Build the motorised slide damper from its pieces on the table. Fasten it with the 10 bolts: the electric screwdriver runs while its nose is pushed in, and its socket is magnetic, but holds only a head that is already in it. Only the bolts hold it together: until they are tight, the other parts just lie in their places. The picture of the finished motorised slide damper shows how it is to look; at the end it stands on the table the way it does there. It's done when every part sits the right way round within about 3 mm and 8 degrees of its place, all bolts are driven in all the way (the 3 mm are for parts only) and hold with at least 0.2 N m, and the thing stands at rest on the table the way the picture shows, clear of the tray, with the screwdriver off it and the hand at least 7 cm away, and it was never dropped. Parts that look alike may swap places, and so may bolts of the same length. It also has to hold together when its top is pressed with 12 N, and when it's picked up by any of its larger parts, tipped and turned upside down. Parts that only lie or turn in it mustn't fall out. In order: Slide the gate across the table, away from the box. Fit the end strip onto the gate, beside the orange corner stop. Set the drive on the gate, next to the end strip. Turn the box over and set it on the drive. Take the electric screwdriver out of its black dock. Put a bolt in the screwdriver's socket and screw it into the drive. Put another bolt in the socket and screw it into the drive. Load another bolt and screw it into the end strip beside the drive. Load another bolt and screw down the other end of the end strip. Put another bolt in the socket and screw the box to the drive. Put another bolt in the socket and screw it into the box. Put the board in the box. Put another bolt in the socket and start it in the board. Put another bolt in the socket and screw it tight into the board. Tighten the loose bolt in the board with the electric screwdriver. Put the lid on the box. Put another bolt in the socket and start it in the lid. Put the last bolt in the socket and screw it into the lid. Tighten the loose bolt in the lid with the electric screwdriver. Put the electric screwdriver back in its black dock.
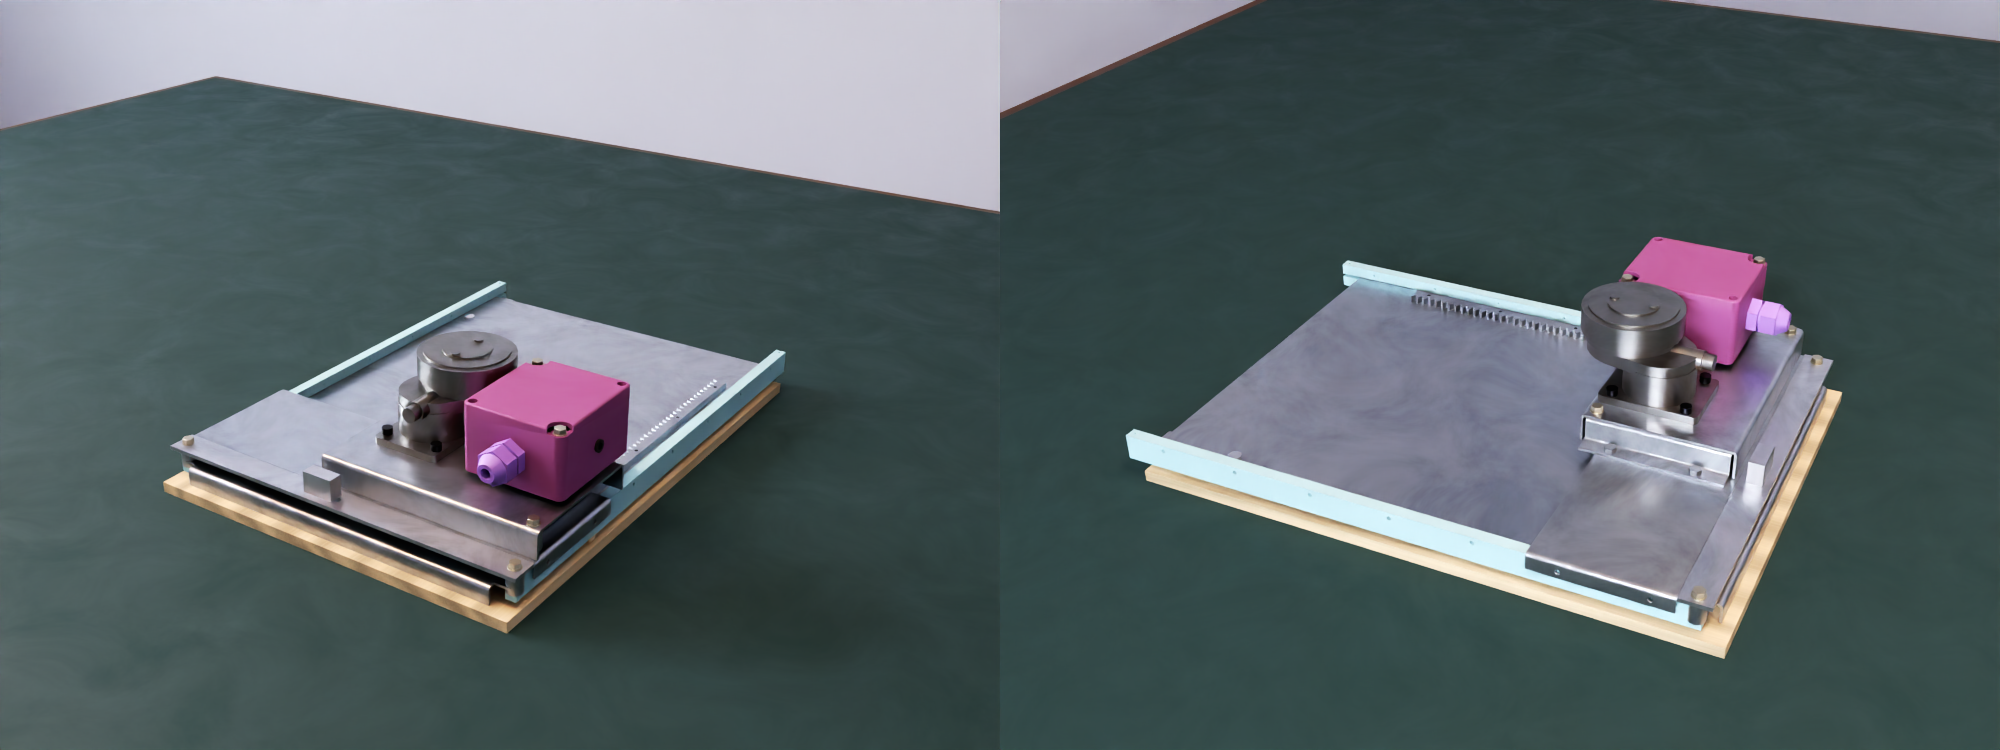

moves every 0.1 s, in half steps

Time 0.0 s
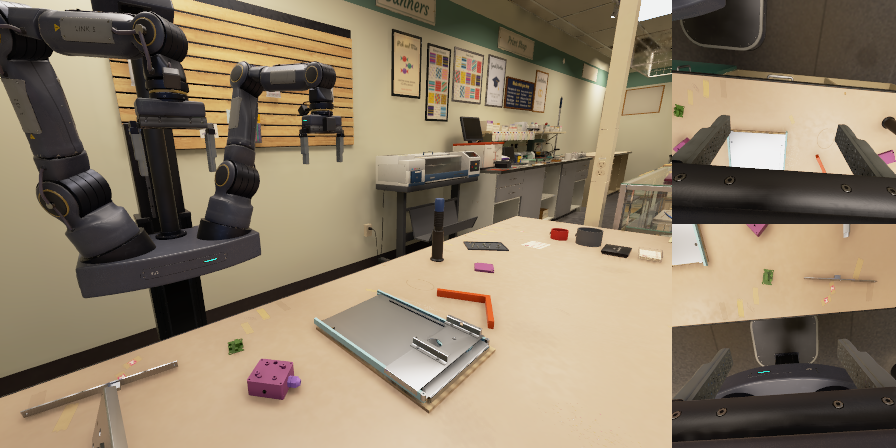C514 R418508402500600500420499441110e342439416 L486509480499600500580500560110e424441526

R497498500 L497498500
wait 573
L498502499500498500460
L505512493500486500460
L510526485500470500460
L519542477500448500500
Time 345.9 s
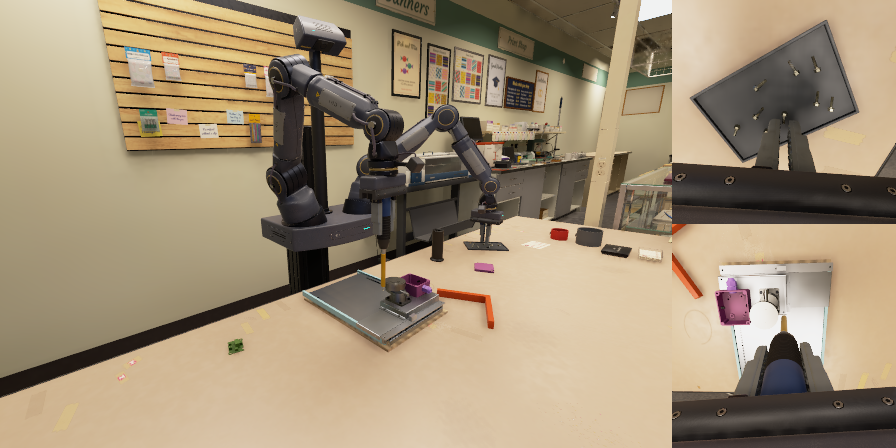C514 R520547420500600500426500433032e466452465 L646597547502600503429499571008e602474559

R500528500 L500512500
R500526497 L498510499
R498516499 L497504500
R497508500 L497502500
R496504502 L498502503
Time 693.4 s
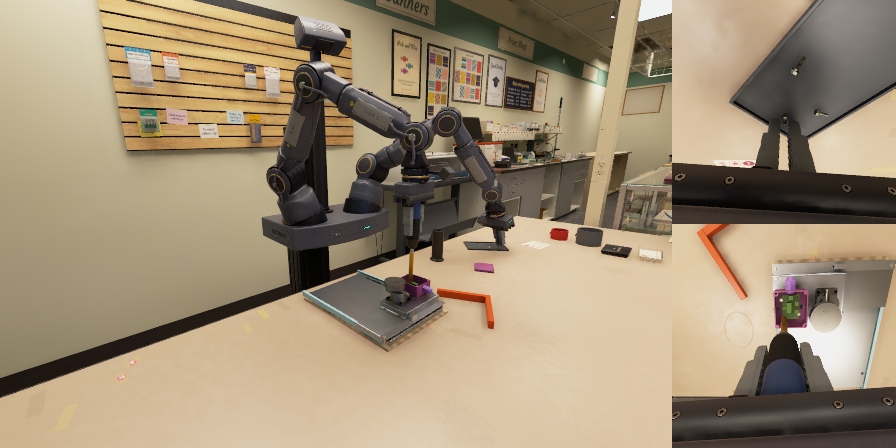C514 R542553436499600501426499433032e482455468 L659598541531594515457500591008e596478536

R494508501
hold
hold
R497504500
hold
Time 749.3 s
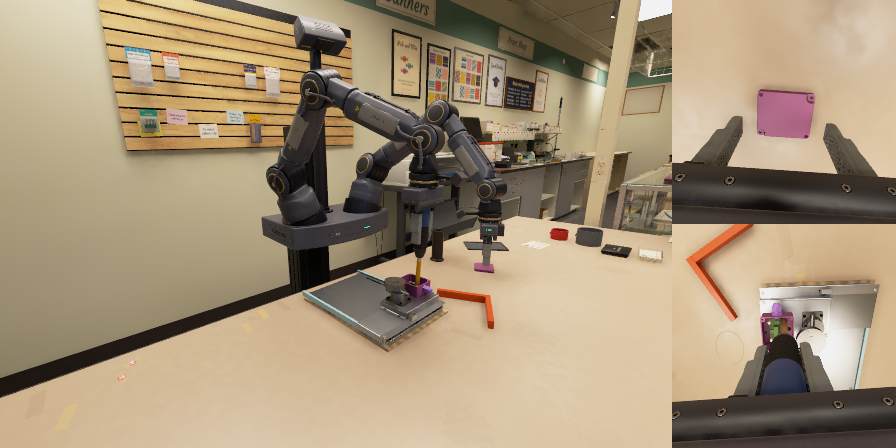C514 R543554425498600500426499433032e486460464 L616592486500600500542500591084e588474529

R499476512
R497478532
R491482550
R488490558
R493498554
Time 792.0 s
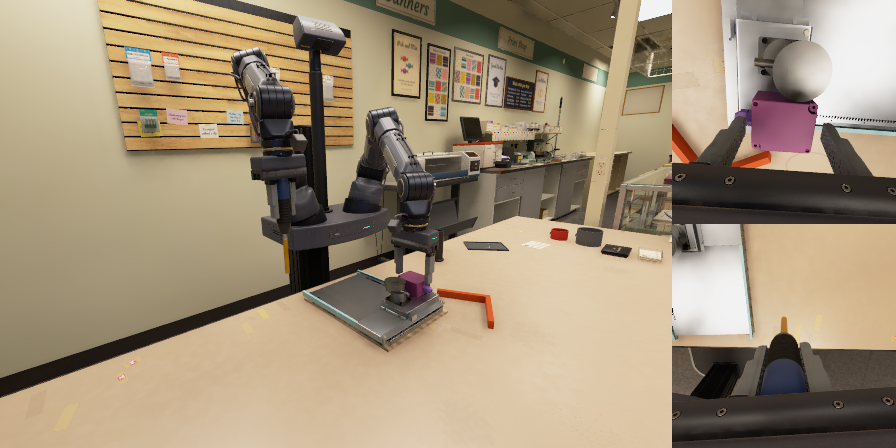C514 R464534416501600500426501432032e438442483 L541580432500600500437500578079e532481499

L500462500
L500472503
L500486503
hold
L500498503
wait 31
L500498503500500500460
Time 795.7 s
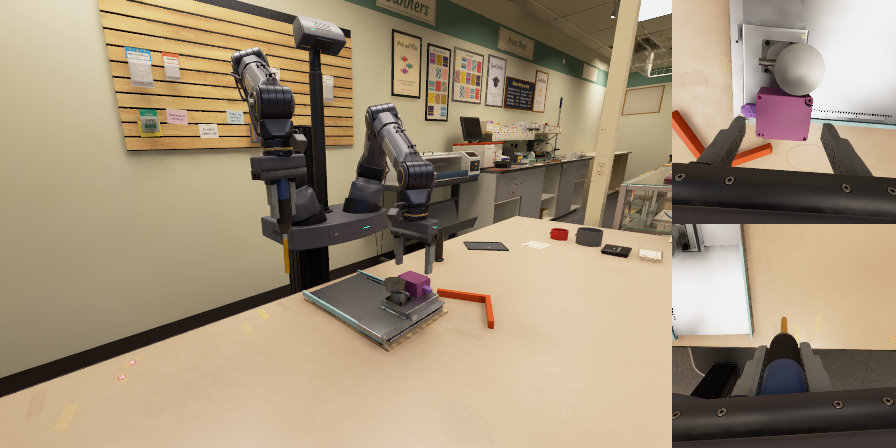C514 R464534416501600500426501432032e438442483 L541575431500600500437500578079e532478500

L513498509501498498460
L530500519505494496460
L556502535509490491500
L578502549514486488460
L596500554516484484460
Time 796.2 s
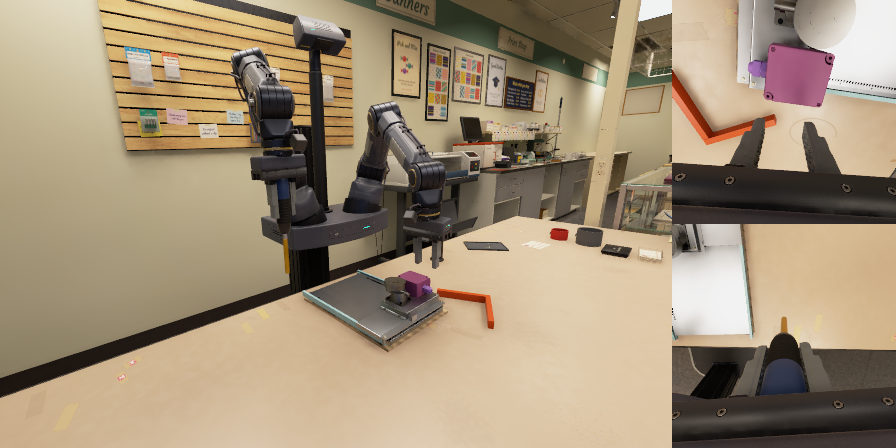C514 R464534416501600500426501432032e438442483 L554575439507599508431499572039e534477501

L603496556517482483471
L606496561517480483500
L602498563516480484500
L599500568514480488500
L593502573513480489500
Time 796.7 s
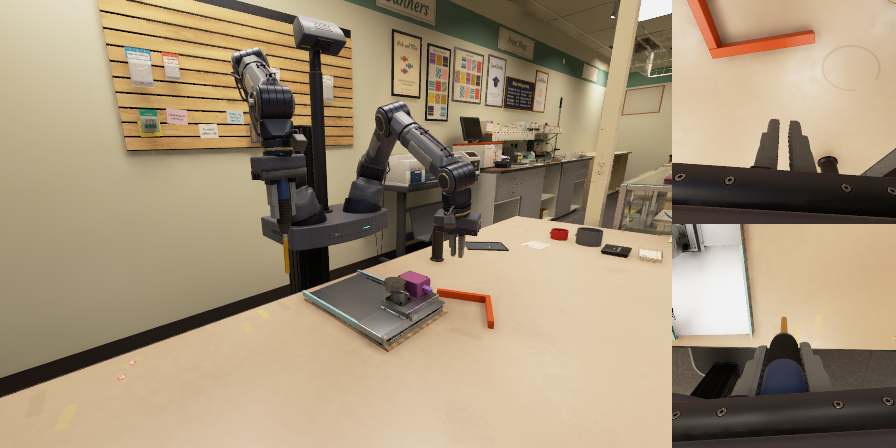C514 R464534416501600500426501432032e438442483 L581575455516596524419499559009e541477501

L593500576510480493500
L589498571509480494500
L588496570506480495500
L585496573506478495500
L582496578505478496500
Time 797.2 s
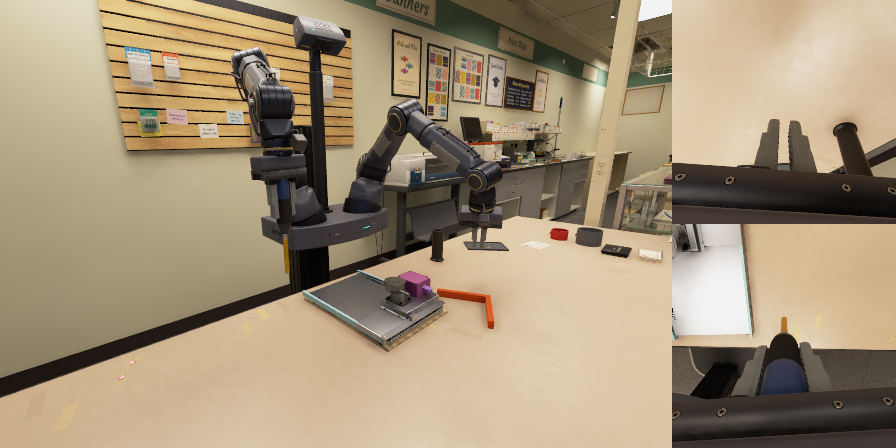C514 R464534416501600500426501432032e438442483 L604575474516593534409500542009e551476503

L577496582506480499500
L573498587506480499500
L571498593504480498500
L567500595504480498500
L562500596504480498500
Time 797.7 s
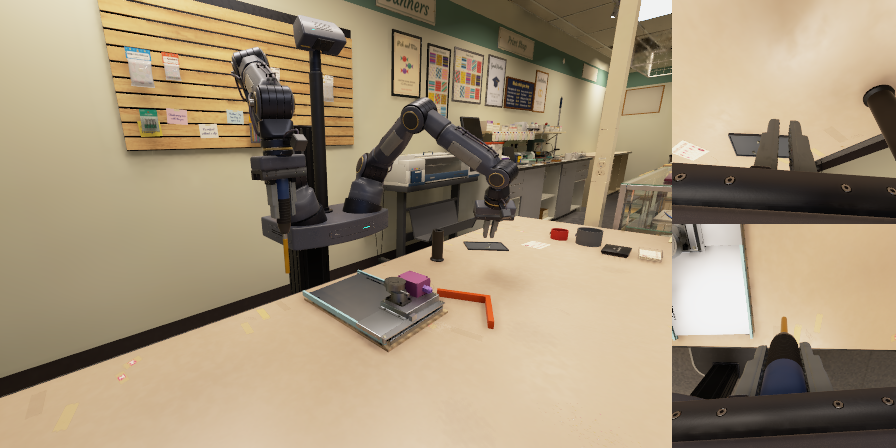C514 R464534416501600500426501432032e438442483 L622575496510591540403499525009e563475509

L559504593506480499500
L559510593506480499500
L560518595504480498500
L558524598504480498500
L551528598503482500500
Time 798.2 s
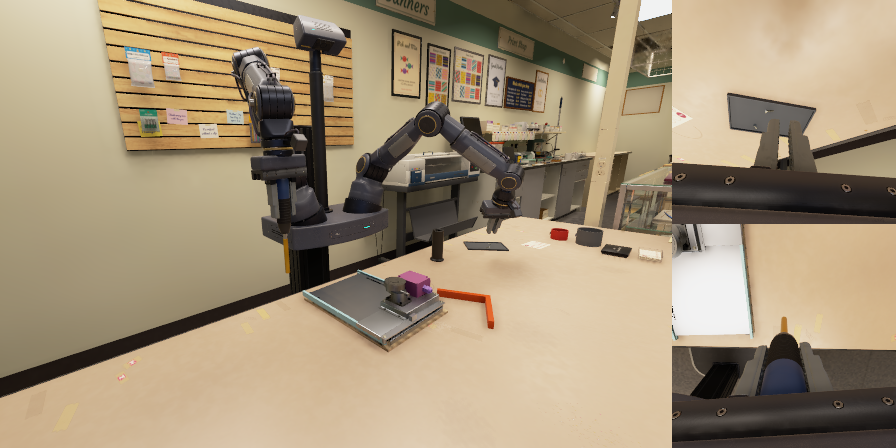C514 R464534416501600500426501432032e438442483 L637579521503589545400500507009e576477514

L544532600503482500500
L541536601503482500500
L541540598503482500500
L539540590503484500500
L530536571503486500500
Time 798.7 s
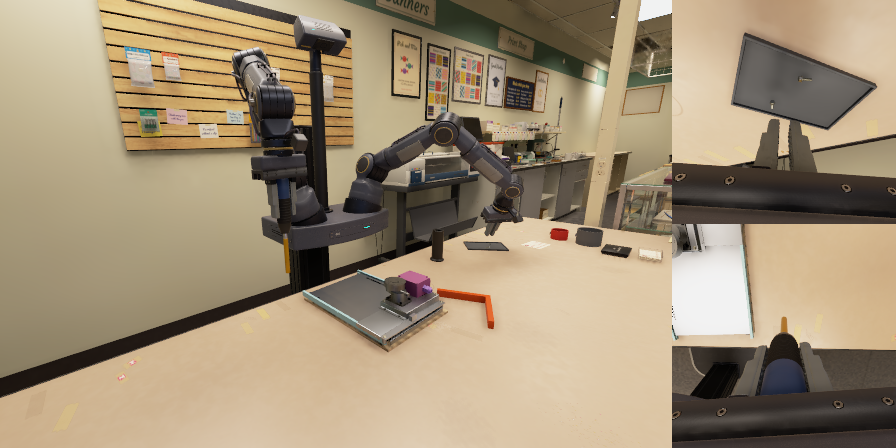C514 R464534416501600500426501432032e438442483 L648589545495588547400499491009e590485521

L520534548503490500500
L508534523
L503524507
hold
hold
hold
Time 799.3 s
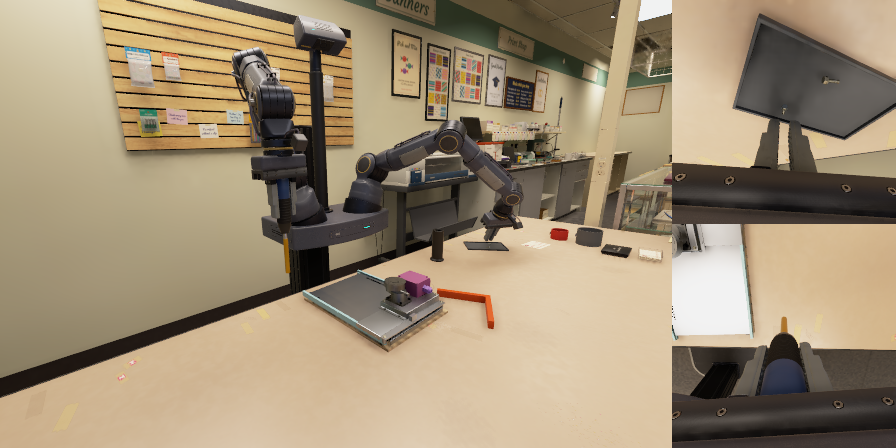C514 R464534416501600500426501432032e438442483 L650595550494588548401500488009e595492523

hold
L499500502
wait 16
L500500500500504500500
L503504500500514500500
L504506501500522500500
L503506500498516499500
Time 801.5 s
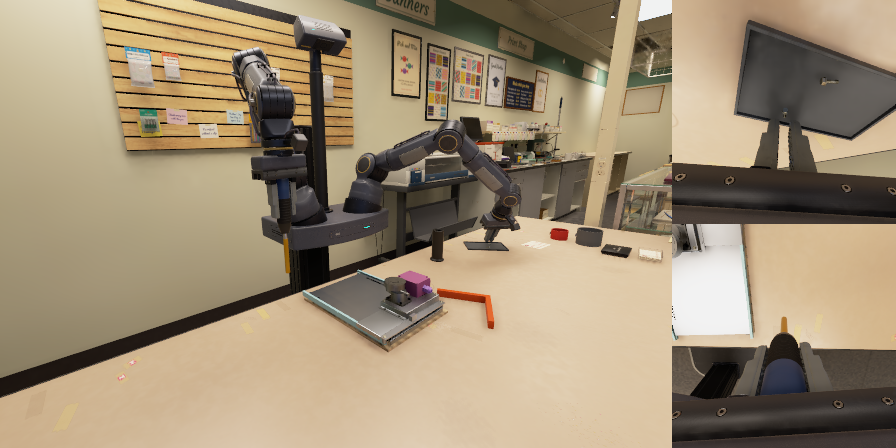C514 R464534416501600500426501432032e438442483 L651596550499588548400500498009e594492522

L500506500
L499506502
L499506502500500500500
L500506500
hold
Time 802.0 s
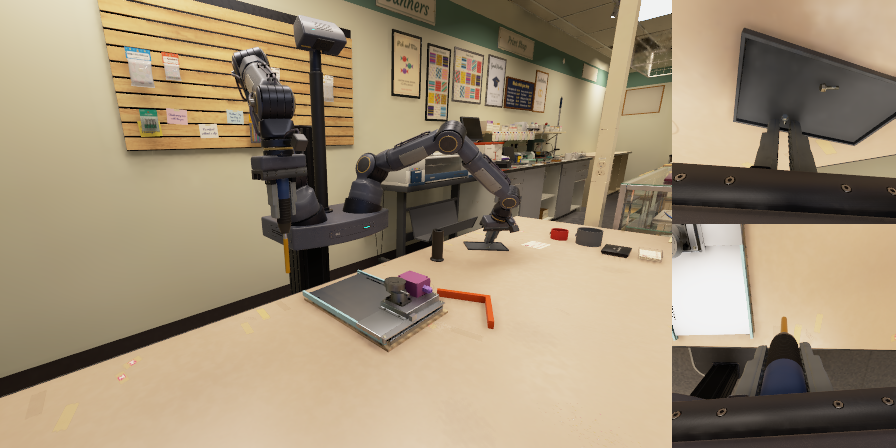C514 R464534416501600500426501432032e438442483 L651598549499588548400500499009e594492522

L499504502
hold
L499498502
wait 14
L499500502500500500503
L499500502500500500503
L499498502500500500503
L499498502500500500503
L499498502500500500503
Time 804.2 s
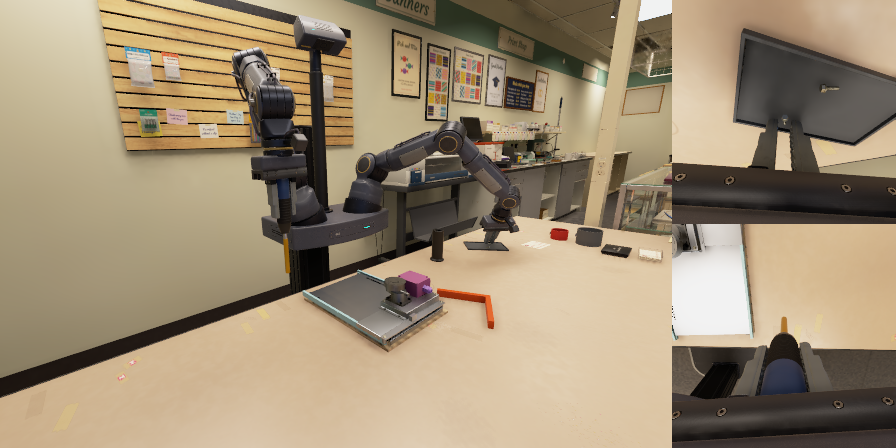C514 R464534416501600500426501432032e438442483 L651598549499588548400500499012e594492522

L499500502500500500495
hold
hold
hold
hold
L498498499493500500500
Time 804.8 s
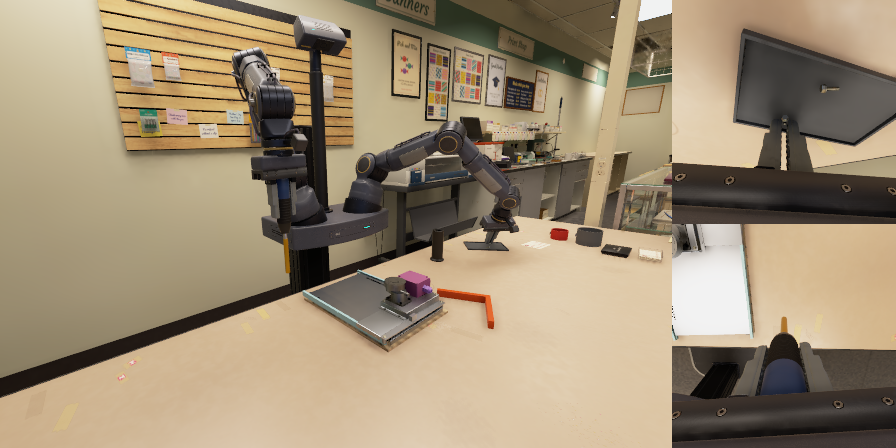C514 R464534416501600500426501432032e438442483 L651598549499588548400500499005e594493522

L498500496481500499500
L499500494473500500500
L499500494470500501500
L500502493470500501500
L500504493471500499500
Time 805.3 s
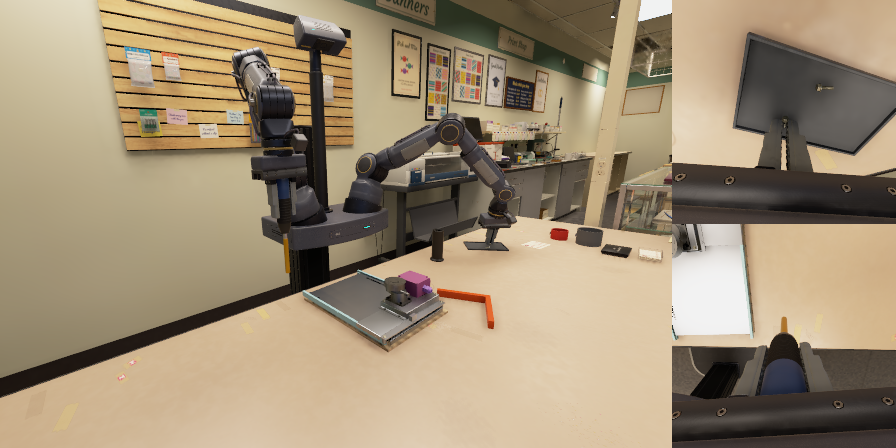C514 R464534416501600500426501432032e438442483 L651599548499597525400499499004e598485532

L500504493468500500500
L499504492468500500500
L499504494476500500500
hold
L498502499
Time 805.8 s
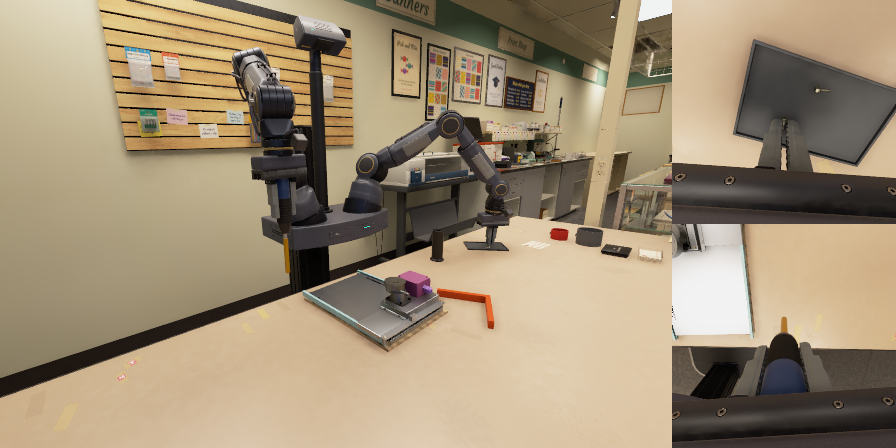C514 R464534416501600500426501432032e438443483 L651599546500600506400500499005e602480545

L498502499500500500500
L498502499500500500495
hold
hold
hold
hold
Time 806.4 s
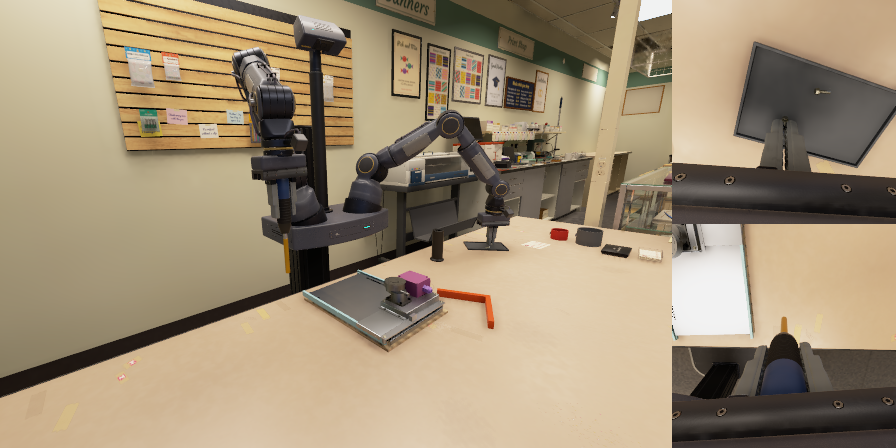C514 R464534416501600500426501432032e438443483 L651599546500600506400500499002e602480544

hold
hold
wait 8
R505498503 L498496503
R520498510 L496482502500502500500
R540498519 L490466493497506500500
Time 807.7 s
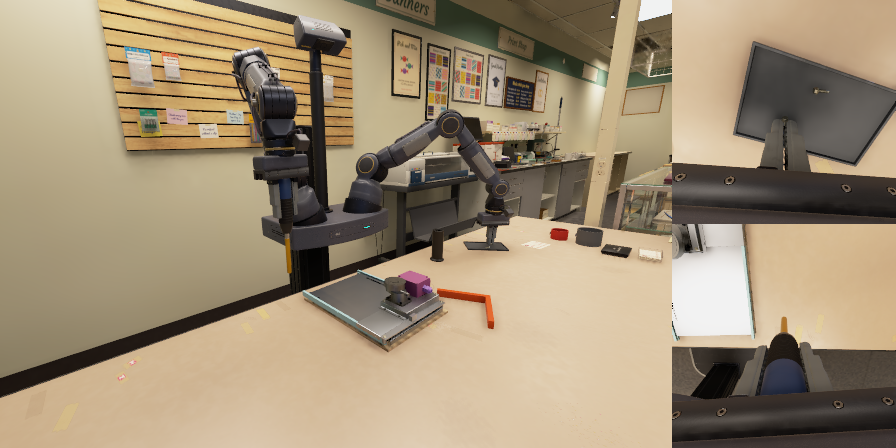C514 R466534417501600500426501432032e439442483 L651598546500600506400500499002e601479545

R562500530 L474456467494516501500
R581500538 L456456444490524503500
R593498542 L442462427488532503500
R596498544 L435468419483536503500
R596502541 L431474414479538505500
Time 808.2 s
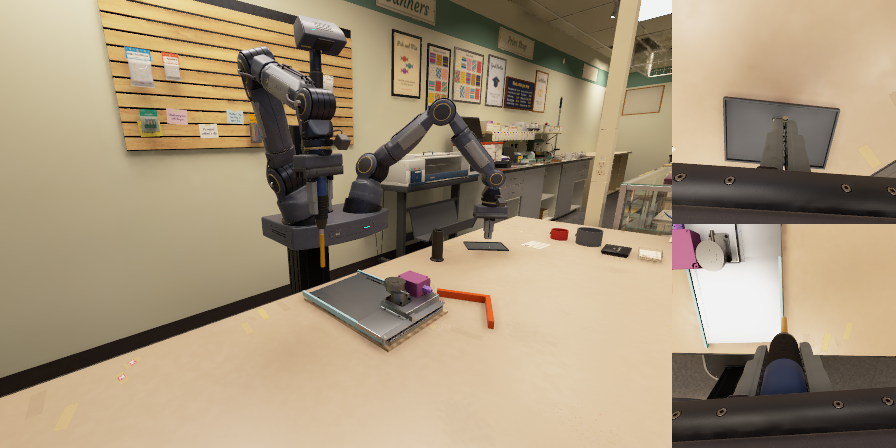C514 R487534426500600500426500432032e443442482 L640588531498600497403499522002e594468546

R597504540 L430478413476538510500
R597502540 L430486416472538515500
R599498544 L429490417468538517500
R599498547 L429494420466536520500
R595500546 L433496422467534523500
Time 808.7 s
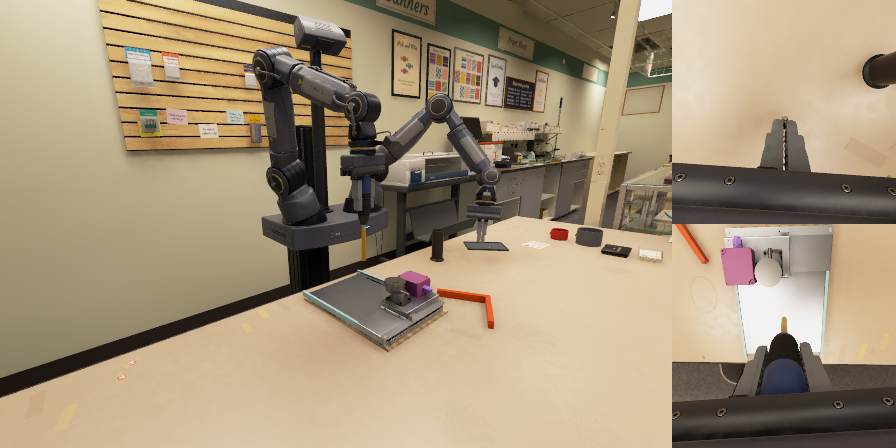C514 R513535437500600500426500432032e455443478 L621585509481595475416498554002e595466552

R593502545 L435494426467532526500
R596502544 L435492429469530527500
R599500547 L437490433469530530500
R599498547 L441492438471528531500
R603502544 L441494441472526532500
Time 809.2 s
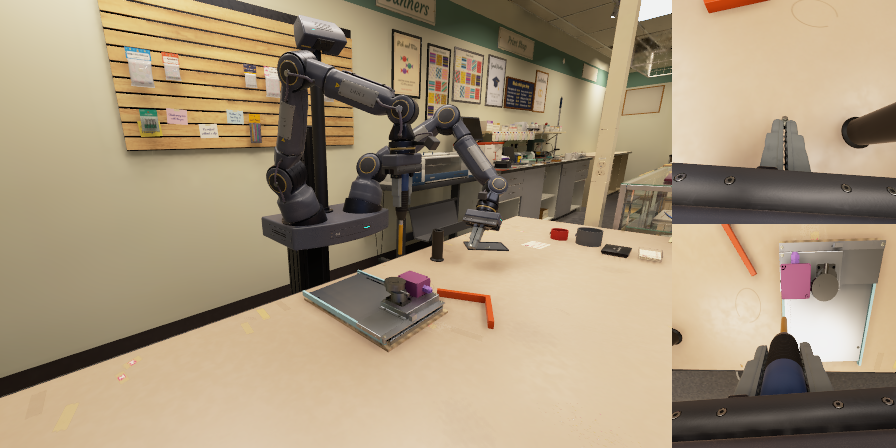C514 R539536448500600500426500433032e473447477 L605583490450577460435498576002e603477553

R602504543 L441494445474526533500
R599500544 L446494449477524535500
R597496547 L449492451480522535500
R591496545 L452494453480522535500
R589498541 L451494455480522535500
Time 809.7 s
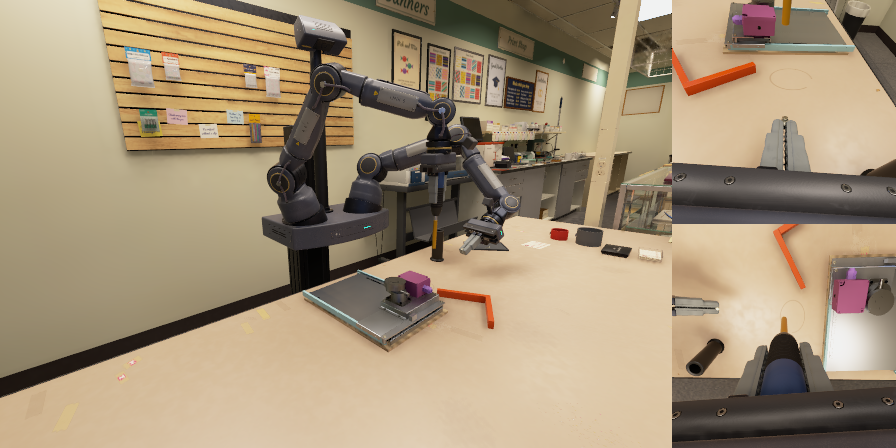C514 R566537460500600500426500432032e494454480 L591582476421548461454498589002e610496546

R582500537 L456494459481520533500
R574500534 L462492463485518528500
R556498525 L471494475489514522500
R533498516 L480496483492508514500
R511498508
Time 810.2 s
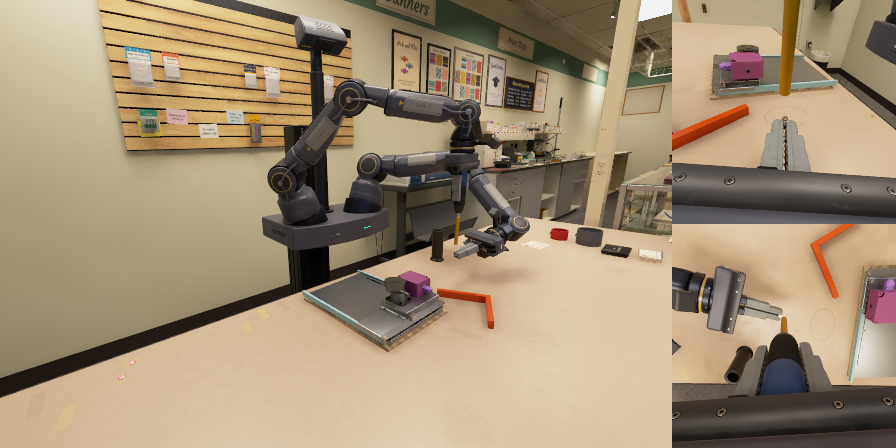C514 R584538467500600500426500433032e508463484 L583581468408524469468500595002e610514538

R502496504
L497498500
hold
hold
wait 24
R497502500
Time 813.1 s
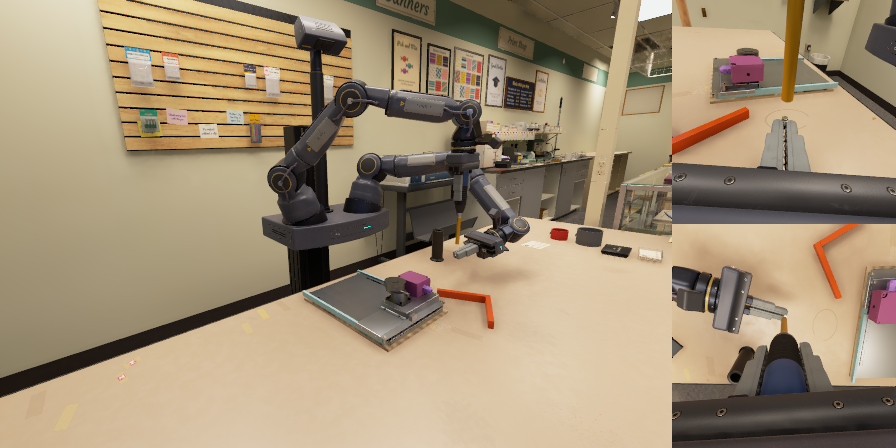C514 R584538468501600500426500432032e508464484 L583581468408523469468500595002e610514538

R496516502
R494526501
R496522502
R497514500
R497508500
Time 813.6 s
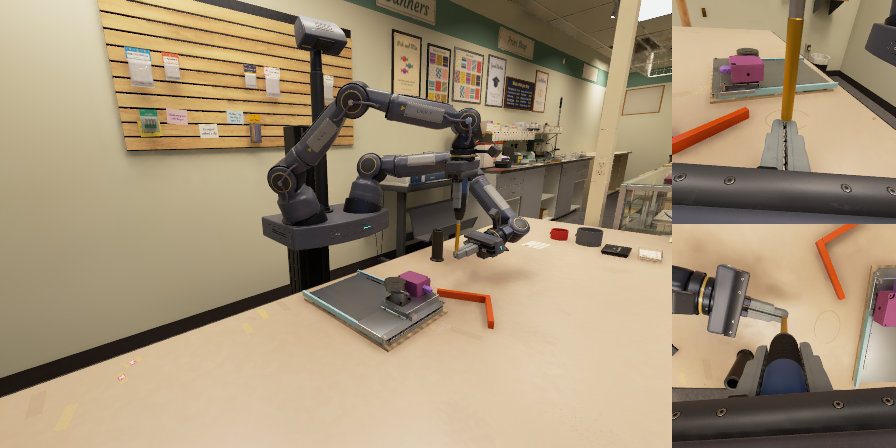C514 R584543468501600500426500433032e509465484 L583581468408523469468500595002e610514538

R496504499
R496502499 L497496500
R496504499
R497506498
R496508499
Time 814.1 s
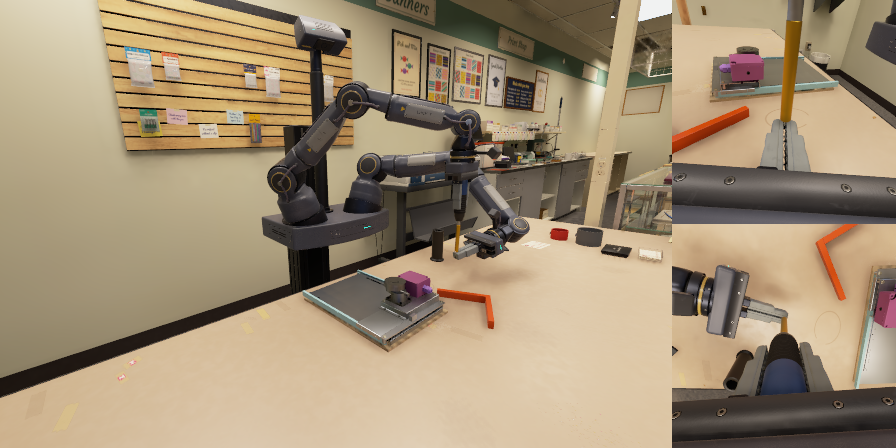C514 R584544467501600500426501432032e509465483 L583581468408524469468500595002e610514538

R496510499
R497510500
hold
hold
L497494500
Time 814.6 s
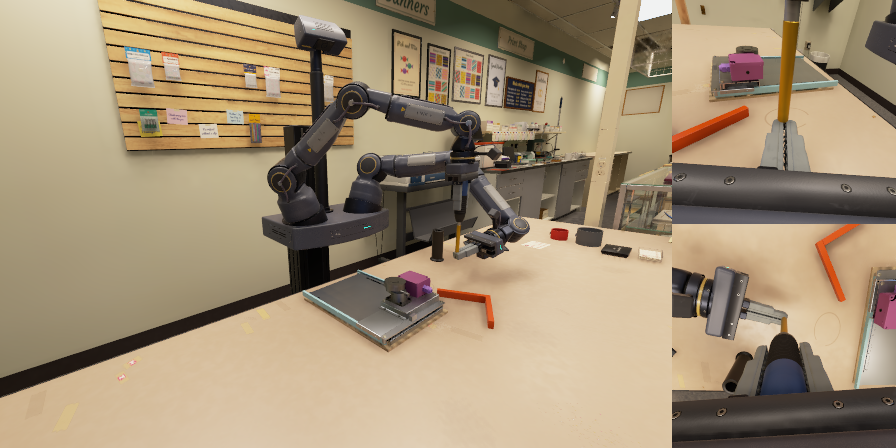C514 R584544467501600500426500432032e509465483 L583581468408524469468500595002e610514538

hold
hold
hold
hold
hold
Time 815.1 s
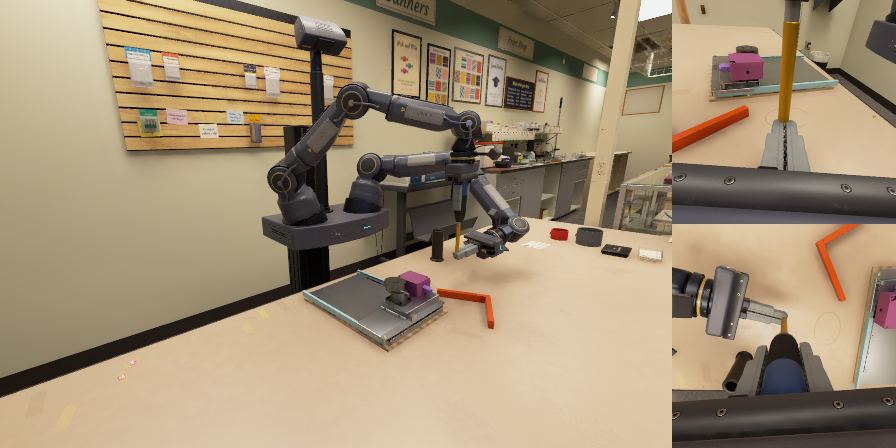C514 R584544467501600500426500432032e509465483 L583581468408524469468500595001e610514538

hold
R496502502 L497492500
R497494500
R499490502
R499486502
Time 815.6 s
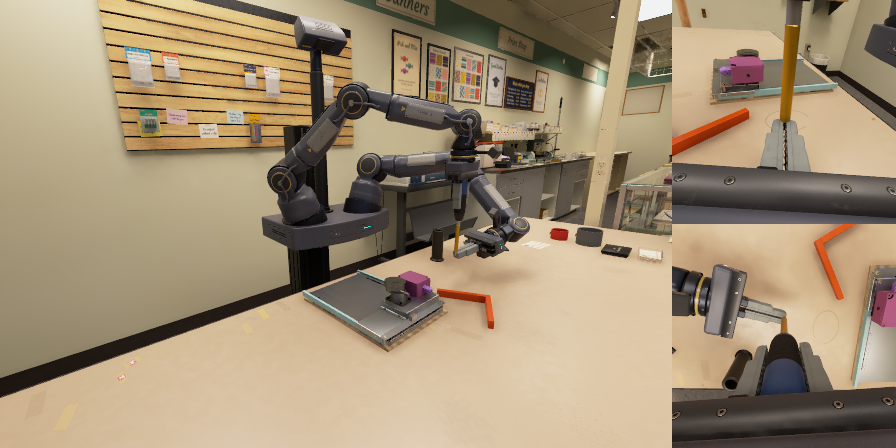C514 R584543467500600500426499432032e509465483 L583580468408523469468500595002e610514538

R499480502 L497500500499500504500
R497470500 L496502499497500510500
R497468500 L496504499497500515500
R497476500 L497500500494500515500
R499484502 L498500503496500509500
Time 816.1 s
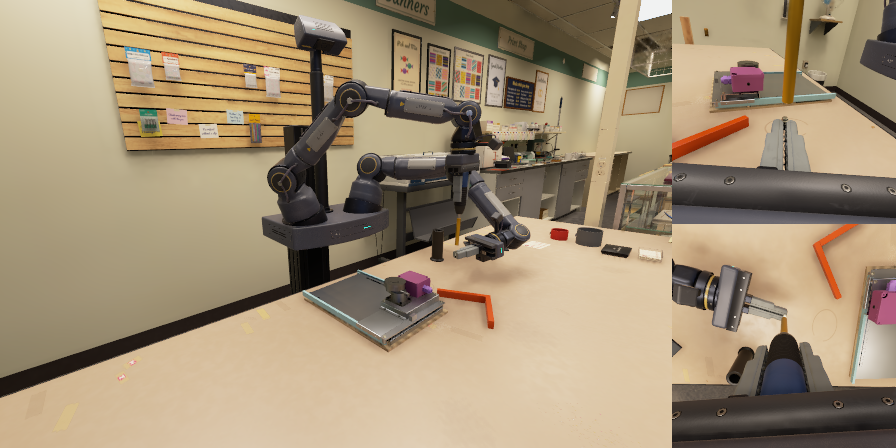C514 R584538467501600500426500432032e508464484 L583580467406512468468500595002e610520537

hold
hold
L497498500500500500500
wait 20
R496500499
R494514501
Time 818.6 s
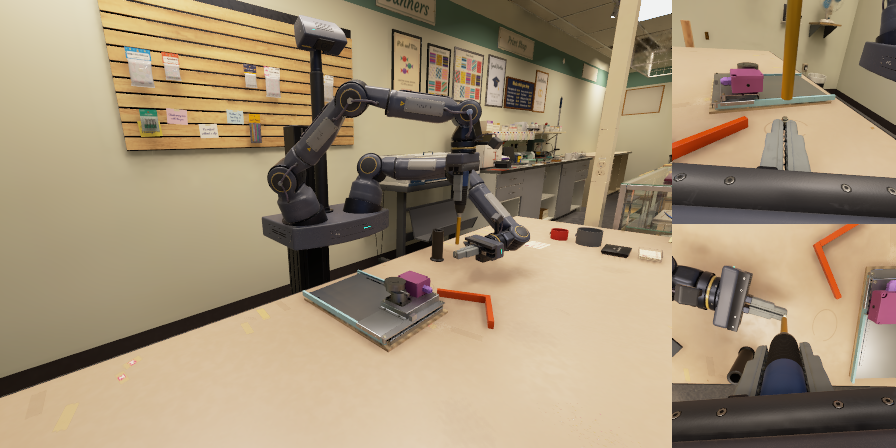C514 R584538467501600500426500432032e508464484 L583580468406511468468500595002e610521538

R494526501
R496524502
R497512500
R497506500
R497504498
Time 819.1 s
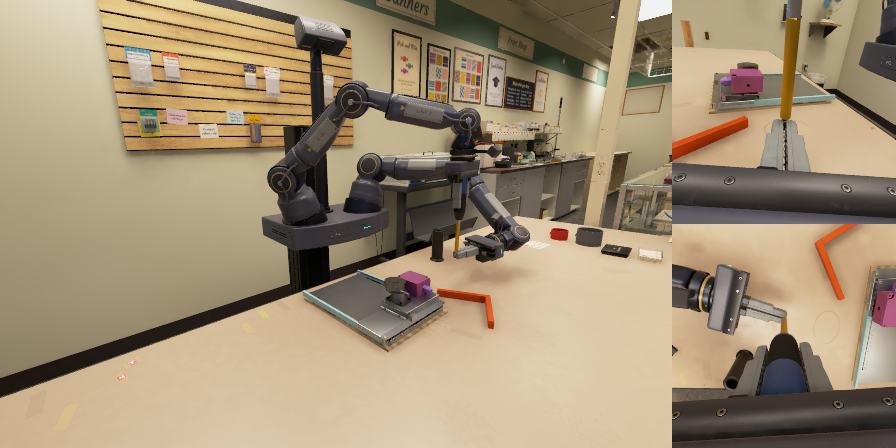C514 R584543467501600500426500432032e509465483 L583580468406511468468500595002e610521538

R497504498
R498502499
R497504500
R497506500
R497508500
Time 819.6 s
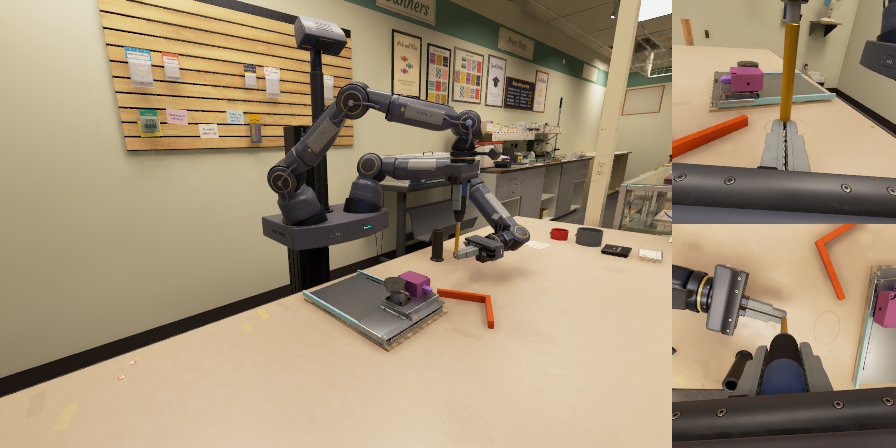C514 R584544467500600500426500432032e509465483 L583581468406512468468500595002e610521538

R497508500
hold
hold
hold
hold
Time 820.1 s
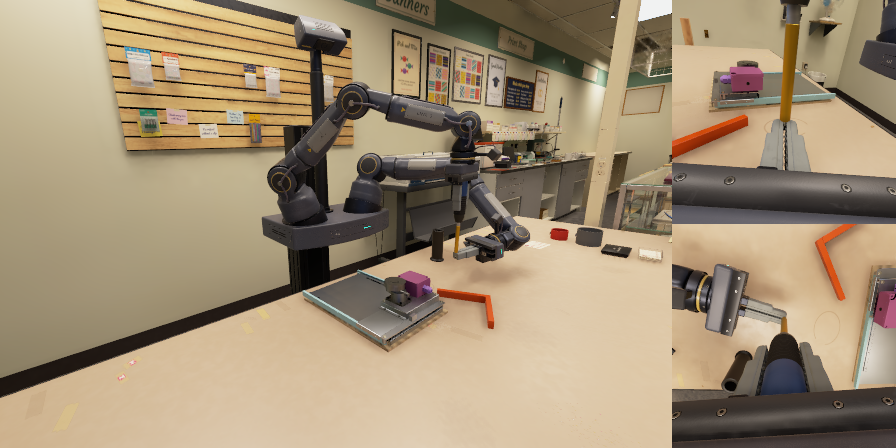C514 R584545467500600500426500432032e509465483 L583581468406512468468500595002e610521538

hold
hold
hold
hold
hold
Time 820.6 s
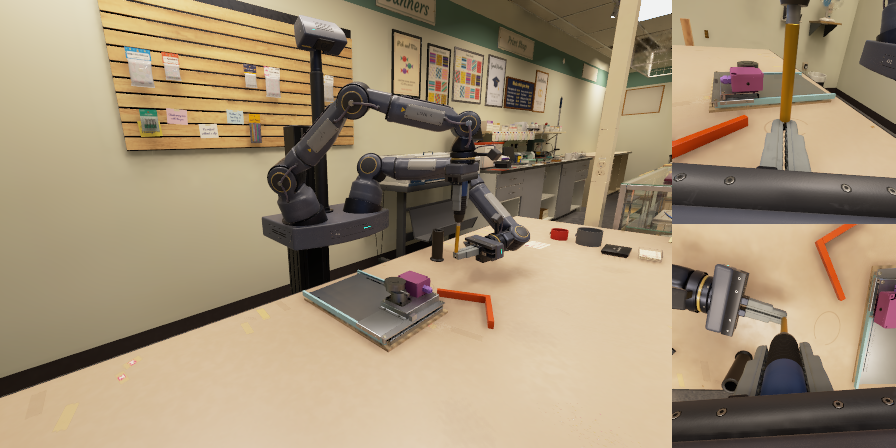C514 R584545467500600500426500432032e509465483 L583581468406512468468500595002e610521538

L497496500499500502514
R497504500 L497496500499500502511
R497502500
R497500500
R497498505
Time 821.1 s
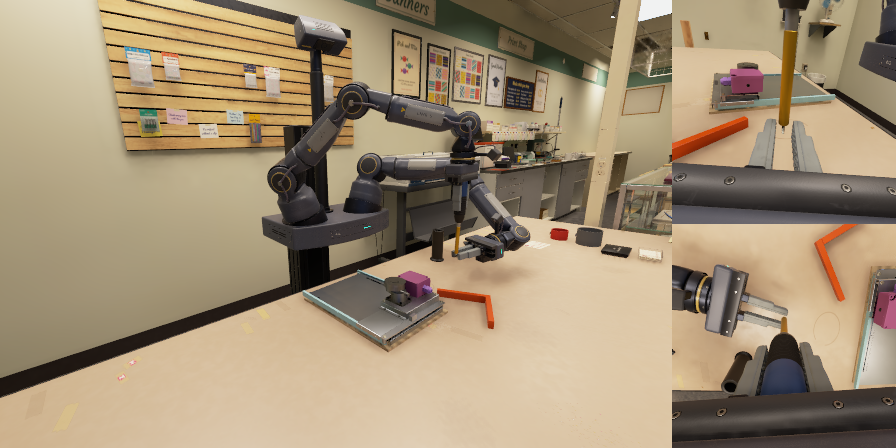C514 R584545467500600500426500432032e509465483 L583580467406511469468500595016e610521538

hold
R496492502 L497500500
hold
hold
hold
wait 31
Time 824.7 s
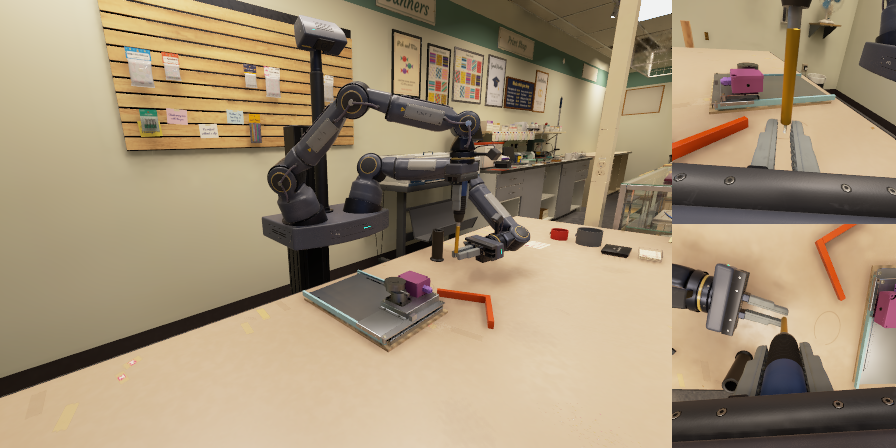C514 R584545467501600500426500432032e509465483 L583580467406511469468500595013e610521538

R497492500
R497482500
R492476497 L500500503499502494500
R484476491 L507502507499508487500
R470480481 L515504510499514477500
